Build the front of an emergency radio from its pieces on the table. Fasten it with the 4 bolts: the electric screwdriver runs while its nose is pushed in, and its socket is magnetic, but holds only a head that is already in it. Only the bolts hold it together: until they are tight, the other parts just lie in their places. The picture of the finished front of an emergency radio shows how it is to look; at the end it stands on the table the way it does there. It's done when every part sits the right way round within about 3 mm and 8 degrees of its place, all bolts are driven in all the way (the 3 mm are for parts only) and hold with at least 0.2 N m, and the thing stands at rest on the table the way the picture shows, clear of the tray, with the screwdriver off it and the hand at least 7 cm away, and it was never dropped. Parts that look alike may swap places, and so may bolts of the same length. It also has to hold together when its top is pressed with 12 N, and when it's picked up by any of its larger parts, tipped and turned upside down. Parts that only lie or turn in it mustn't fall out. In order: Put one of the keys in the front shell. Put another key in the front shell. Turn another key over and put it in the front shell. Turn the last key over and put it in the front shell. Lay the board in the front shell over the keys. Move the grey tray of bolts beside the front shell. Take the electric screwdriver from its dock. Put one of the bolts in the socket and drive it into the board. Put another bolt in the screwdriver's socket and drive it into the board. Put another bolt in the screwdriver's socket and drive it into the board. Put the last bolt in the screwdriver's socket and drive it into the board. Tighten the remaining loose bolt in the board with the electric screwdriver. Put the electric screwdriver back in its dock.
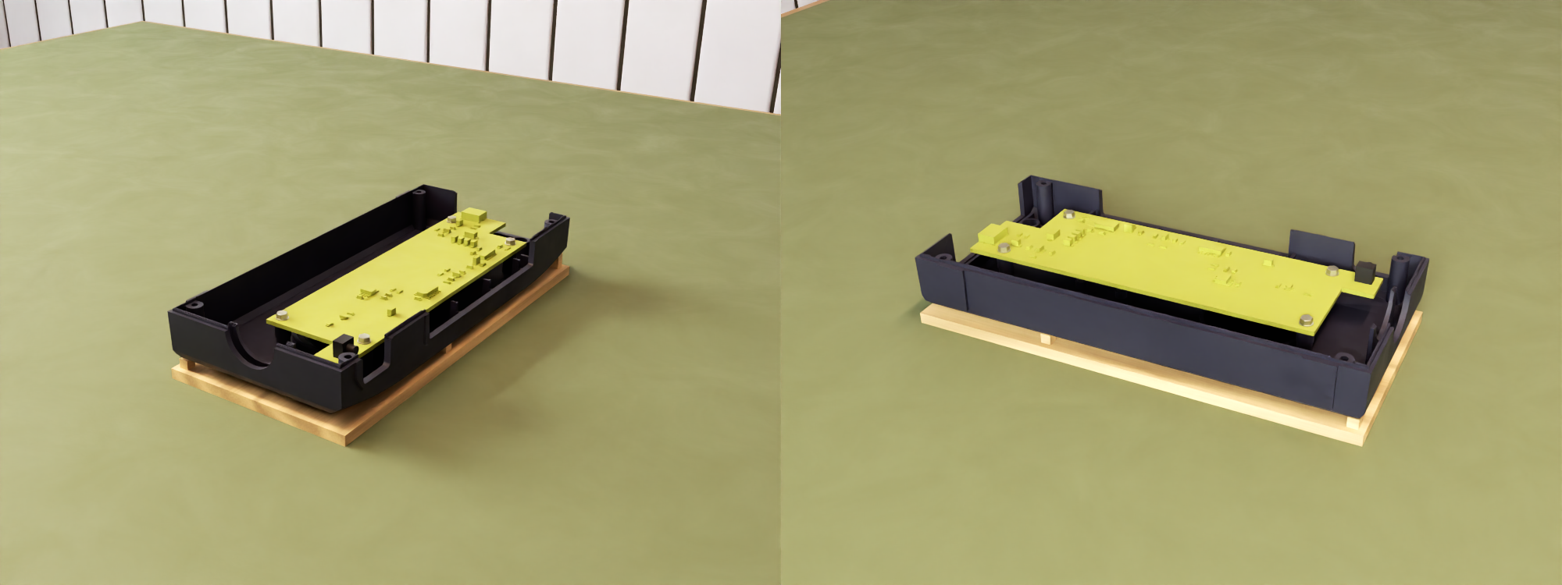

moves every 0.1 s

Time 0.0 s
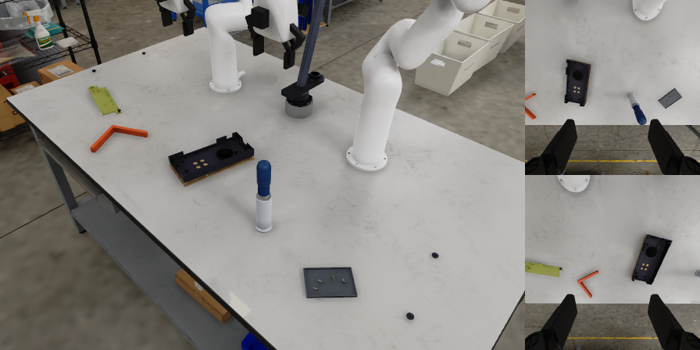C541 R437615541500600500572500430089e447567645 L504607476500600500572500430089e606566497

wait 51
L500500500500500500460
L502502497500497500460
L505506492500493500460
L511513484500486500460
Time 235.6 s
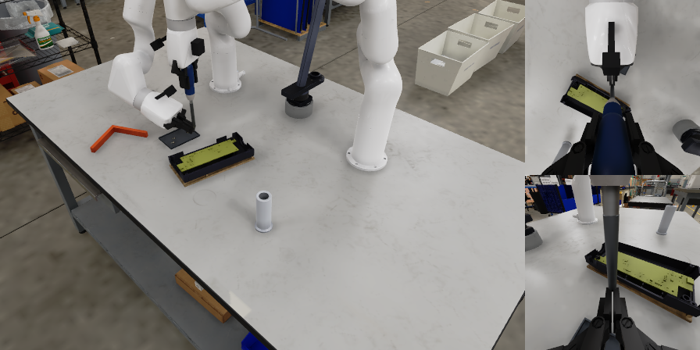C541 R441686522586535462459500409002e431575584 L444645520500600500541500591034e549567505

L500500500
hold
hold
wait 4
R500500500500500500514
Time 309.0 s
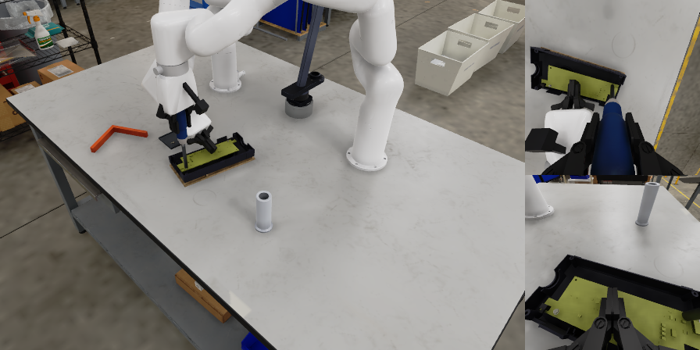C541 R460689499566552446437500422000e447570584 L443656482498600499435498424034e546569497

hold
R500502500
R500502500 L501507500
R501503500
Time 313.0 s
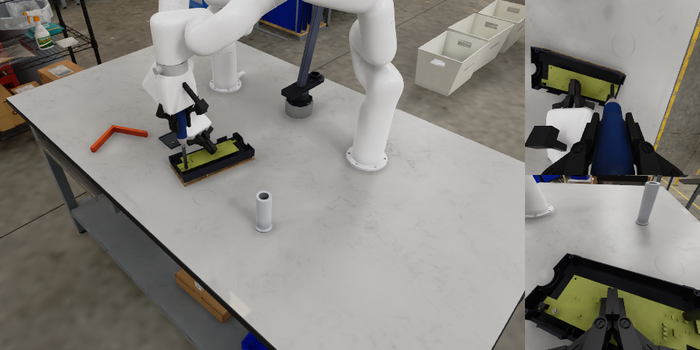C541 R460690499566552446437499422000e447571583 L442656482498600499435498424034e546569497

hold
hold
hold
hold
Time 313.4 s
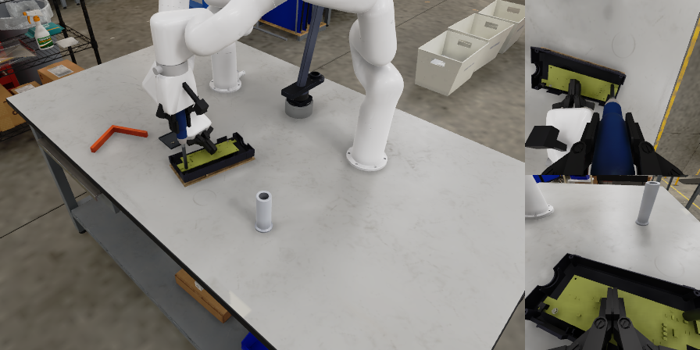C541 R460690499566552446437499422000e447571583 L442656482498600499435498424034e546569497

L500499500
L500497500
L500495500
L499492500
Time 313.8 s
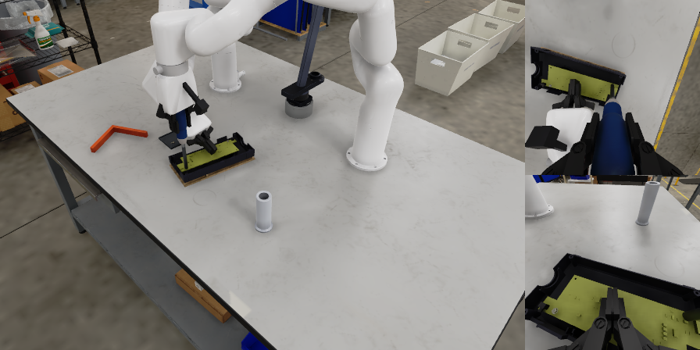C541 R460690499566552446437499422000e447571583 L443656482498600499435498424034e546569497

L499490500
L499489500
L499492500
L500495500
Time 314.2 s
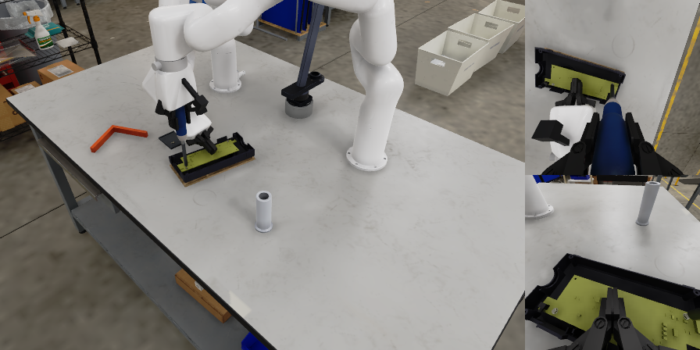C541 R460690499566552446437499422000e447571583 L442653482498600500435499424034e547569497

hold
hold
hold
hold
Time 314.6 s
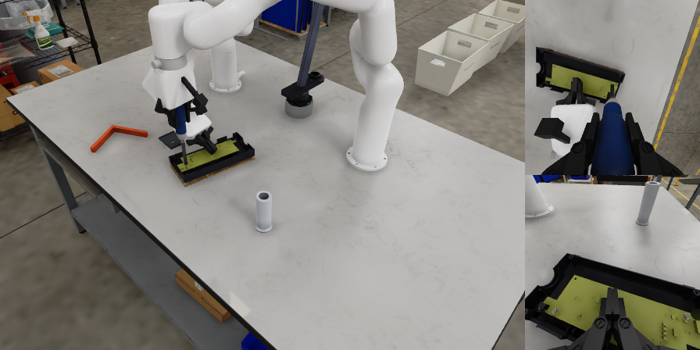C541 R460690499566552446437499422000e447571583 L442652482498600500435499424034e547568497

hold
hold
hold
hold
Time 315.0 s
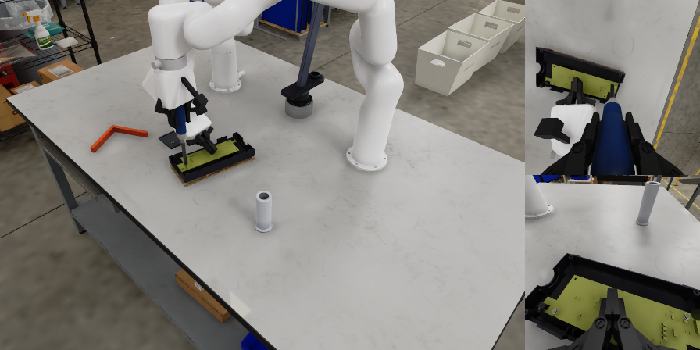C541 R460690499566552446437499422000e447571583 L442652482498600500435499424034e547568497

hold
hold
hold
hold
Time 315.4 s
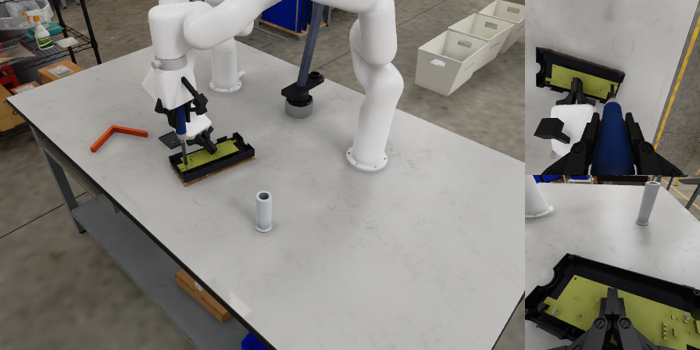C541 R460690499566552446437499422000e447571583 L442652482498600500435499424034e547568497

hold
hold
hold
hold
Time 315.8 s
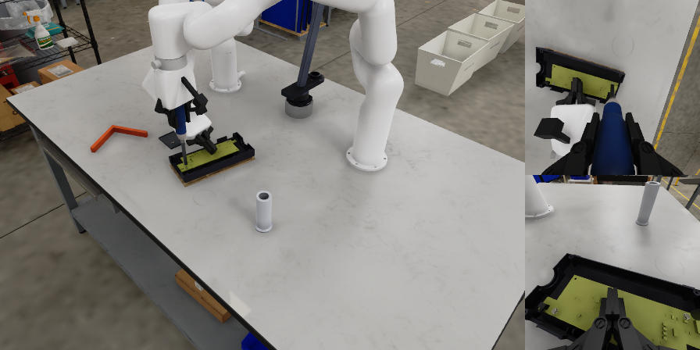C541 R460690499566552446437499422000e447571583 L442652482498600500435499424034e547568497

hold
hold
hold
hold
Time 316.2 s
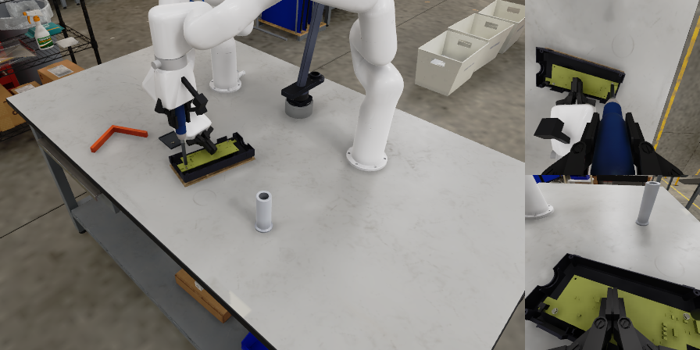C541 R460690499566552446437499422000e447571583 L442652482498600500435498424034e547568497

hold
hold
hold
hold
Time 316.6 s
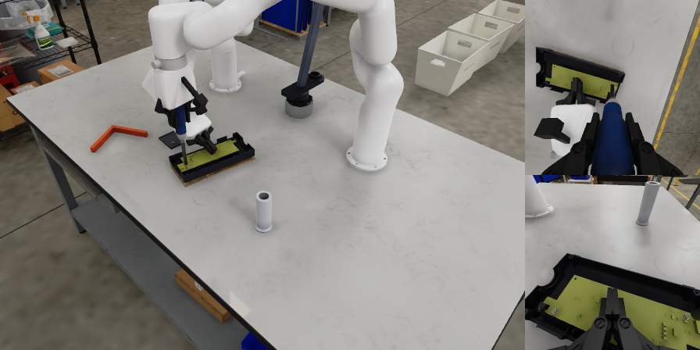C541 R460690499566552446437499422000e447571583 L442652482498600500435498424034e547568497

hold
hold
hold
hold
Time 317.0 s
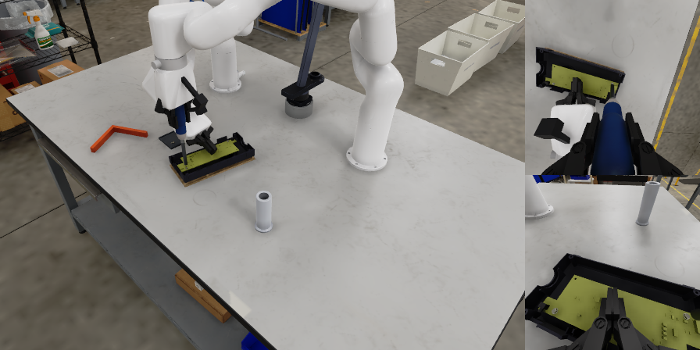C541 R460690499566552446437499422000e447571583 L442652482498600500435499424034e547568497

hold
hold
hold
hold
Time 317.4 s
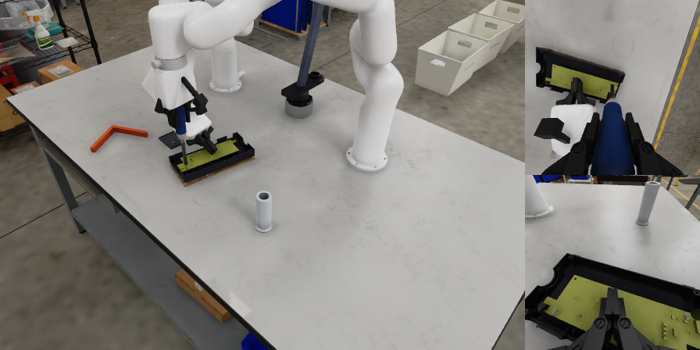C541 R460690499566552446437499422000e447571583 L442652482498600500435498424034e547568497

hold
hold
hold
hold
